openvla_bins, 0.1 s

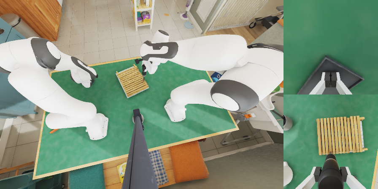R 21 -217 760, -37 47 80, -39 -86 33, 36. L -538 -143 989, 0 37 93, 18 91 -36, 2. Camera 887, 0 -36 -93

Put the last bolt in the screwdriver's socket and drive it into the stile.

128 129 129 128 128 128 0 128 128 128 128 128 128 14
